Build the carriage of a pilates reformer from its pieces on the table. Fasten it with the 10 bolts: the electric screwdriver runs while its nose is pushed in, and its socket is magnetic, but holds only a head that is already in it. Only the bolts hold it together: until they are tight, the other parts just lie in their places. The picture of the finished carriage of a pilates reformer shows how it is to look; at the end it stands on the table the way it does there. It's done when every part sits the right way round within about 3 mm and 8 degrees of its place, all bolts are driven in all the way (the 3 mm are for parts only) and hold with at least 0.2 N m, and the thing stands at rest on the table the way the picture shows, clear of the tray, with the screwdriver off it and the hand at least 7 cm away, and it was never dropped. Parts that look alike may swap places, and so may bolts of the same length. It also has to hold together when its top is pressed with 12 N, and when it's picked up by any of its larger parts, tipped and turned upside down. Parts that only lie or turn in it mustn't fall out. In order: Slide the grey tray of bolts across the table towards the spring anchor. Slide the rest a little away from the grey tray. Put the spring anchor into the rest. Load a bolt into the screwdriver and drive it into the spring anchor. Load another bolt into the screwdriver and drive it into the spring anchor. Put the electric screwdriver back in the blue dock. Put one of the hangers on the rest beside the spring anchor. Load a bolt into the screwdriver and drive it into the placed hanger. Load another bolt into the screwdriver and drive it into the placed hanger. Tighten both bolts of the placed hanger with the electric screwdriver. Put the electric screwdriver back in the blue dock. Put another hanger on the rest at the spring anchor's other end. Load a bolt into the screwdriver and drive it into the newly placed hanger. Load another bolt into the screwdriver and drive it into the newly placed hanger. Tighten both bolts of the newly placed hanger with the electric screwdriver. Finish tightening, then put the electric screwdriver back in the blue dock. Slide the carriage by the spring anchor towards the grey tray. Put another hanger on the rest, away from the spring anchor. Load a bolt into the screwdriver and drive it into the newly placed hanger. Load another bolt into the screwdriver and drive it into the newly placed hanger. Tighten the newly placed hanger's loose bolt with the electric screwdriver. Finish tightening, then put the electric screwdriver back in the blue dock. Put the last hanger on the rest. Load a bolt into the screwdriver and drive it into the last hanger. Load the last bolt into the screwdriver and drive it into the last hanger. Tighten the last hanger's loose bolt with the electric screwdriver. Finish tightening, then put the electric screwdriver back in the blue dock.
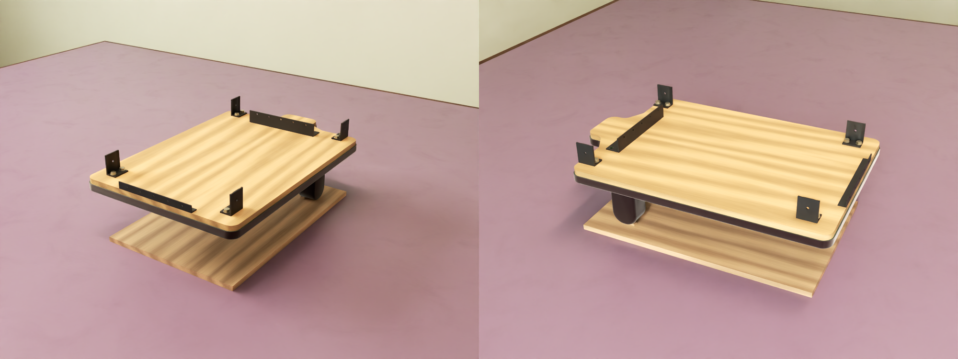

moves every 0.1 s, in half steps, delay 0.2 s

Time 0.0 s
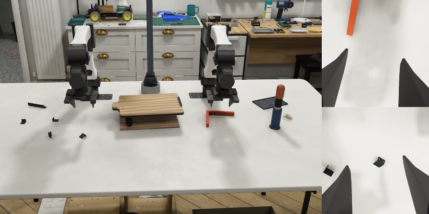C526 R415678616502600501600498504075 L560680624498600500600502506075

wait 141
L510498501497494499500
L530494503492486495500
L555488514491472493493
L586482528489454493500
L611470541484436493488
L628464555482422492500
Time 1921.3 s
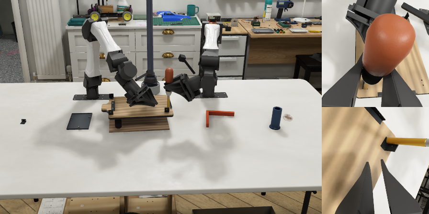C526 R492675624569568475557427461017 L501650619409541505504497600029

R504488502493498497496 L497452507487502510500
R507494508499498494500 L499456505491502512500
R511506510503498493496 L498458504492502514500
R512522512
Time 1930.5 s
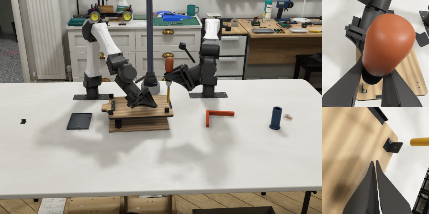C526 R491677623571566475556426463004 L500639624408540502506508599029

R386402442442504527500 L439356632463534524500
R364412443442502539500 L446352641464536526500
R348436451446500550500 L456352645465536528500
R337460460454500560500 L464354647467536527500
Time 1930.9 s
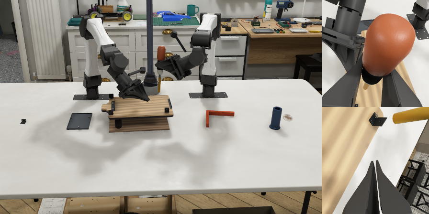C526 R481666617567563460559423476004 L491629637408538510518519596029

R332498472468496568505 L475364643470534527500
R330538480486494574505 L484380630473532525500
R332564491500490574497 L495400610478528525500
R334578498511486573500 L503418587483522522500
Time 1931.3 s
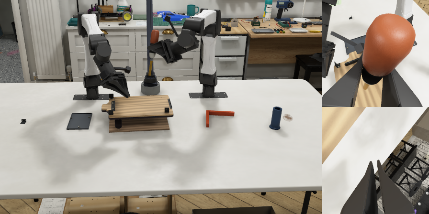C526 R460661609551567446575435489007 L484616654408535519531532590029

R338592505521482571500 L505432567486516520500
R342608512531480568500 L508440553488514519500
R347614524540476564500 L510442548
R350612533546474559500
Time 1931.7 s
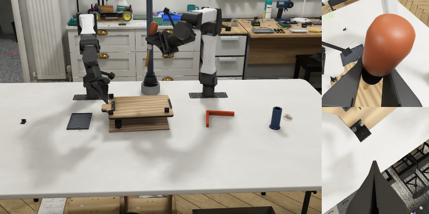C526 R436672607528582450592463491000 L482611663409533525537537585029

R357606541551470551500
R365602547553470543500
R383592551554470536500
R405582552549472527500
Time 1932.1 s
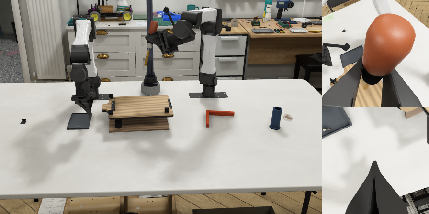C526 R419686610513594468599484493000 L482610663409533525537538585029

R430564544540478520500
R454544532529482513500
R472526519518488508500
hold
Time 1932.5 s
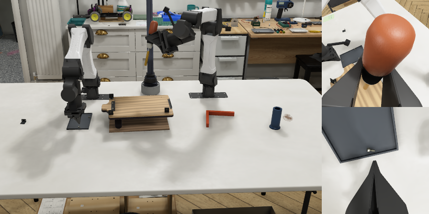C526 R407699617504599491600496501000 L482610663409533525537538585029

hold
hold
R485504498
hold
hold
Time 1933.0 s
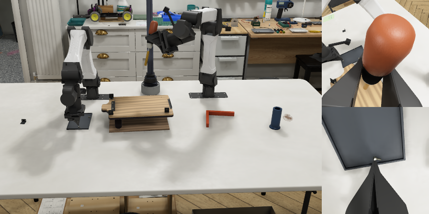C526 R406700618503600495600497504000 L482610663409533525537538585029

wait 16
R490506499505500504500
R496508500505502501500
R501510502507504500500
R501514502
R501516502509504499500
R501518502509504499500
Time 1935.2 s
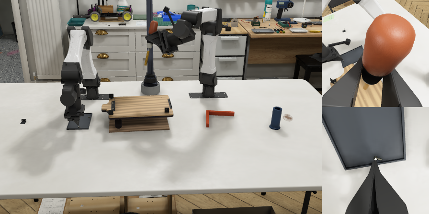C526 R405701618503600495600497504000 L482610663409533525537538585029

R500522504510504501500
R501528509
R499524510
R494510510501500502500
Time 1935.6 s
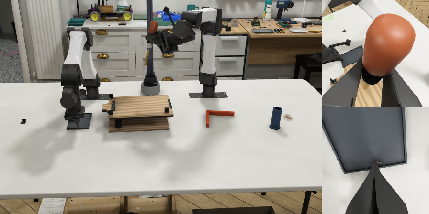C526 R406703619504600498600496504000 L482610663409533525537538585029

R493500511497498502500
R493498516
R493498520
R493500520
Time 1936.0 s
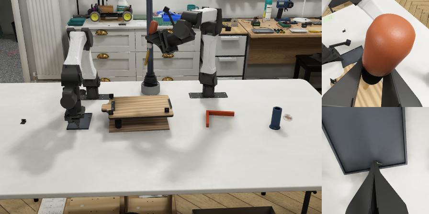C526 R406702619504600497600497504000 L482610663409533525537538585029

R494498517
R494492513494498501500
R496482509491500501507
R504462495487500501500
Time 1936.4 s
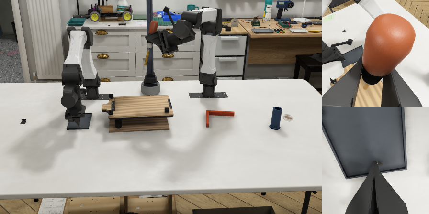C526 R406702621504600498600497504000 L482610663409533525537538585029

R508450482487502501522
R509458472494502501500
R508466463503502501523
R507468456505502501500
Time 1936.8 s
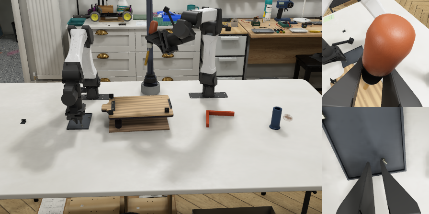C526 R406701623504600496600497505025 L482610663409533525537538585029

R508482463512502500513
R509494480
R509496495516502500500
R508496502514502501500
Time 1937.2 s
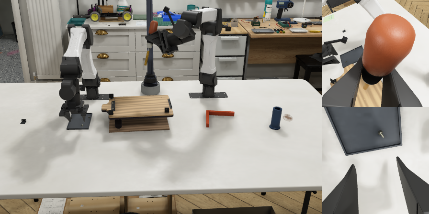C526 R406695614503600492600497505060 L482610663409533525537538585029

hold
hold
hold
hold
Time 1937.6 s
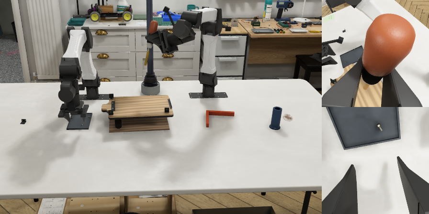C526 R406693613504600496600497504060 L482610663409533525537538585029

hold
hold
hold
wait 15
R504506500504502500496
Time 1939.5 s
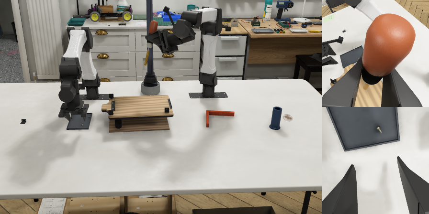C526 R407693614504600497600496504060 L482610664409533525537538585029

R507498500498502501500
R512490500491502501500
R515490505487502501500
R519494512482500501500
R522498513479500501500
R521504508478500502496
R518528508487500501500
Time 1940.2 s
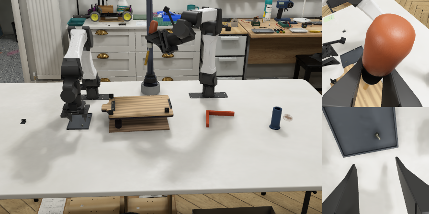C526 R408694617504600496600496505056 L482610664409533525537538585029

R515552510497500499496
R511554507503502501500
R508546502503502501496
R506536499503502501500
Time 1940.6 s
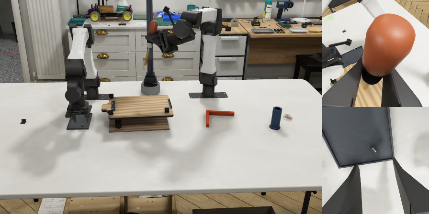C526 R410699620504600494600496506048 L482610664409533525537538585029

R507530500504502500496
R507526503
R505522504504502500496
hold
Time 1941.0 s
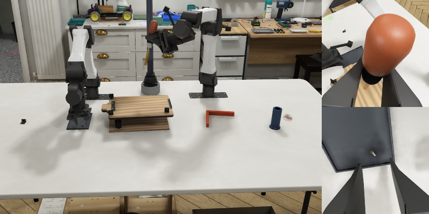C526 R410701619504600494600496506040 L482610664409533525537538585029

R505520504504502500496
hold
R505520504504502500496
hold
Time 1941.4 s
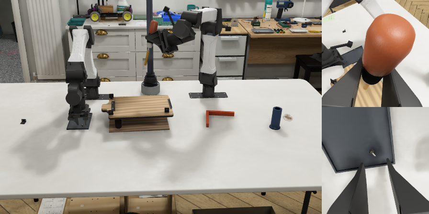C526 R410701619504600494600496506032 L482610664409533525537538585029

R505520504504502500496
hold
R505520504504502500496
hold
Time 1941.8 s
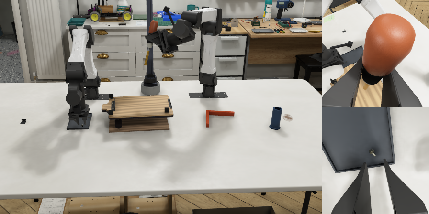C526 R410701619504600494600496506024 L482610664409533525537538585029

R505520504504502500496
hold
R505520504504502500496
hold
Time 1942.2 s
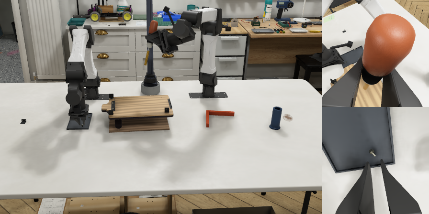C526 R410701619504600494600496506016 L482610664409533525537538585029

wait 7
R505518504
R501514502
R501512502504500500500
R501516502
R500520504507500500500
R500522504
R501524506509500499500
R500522504
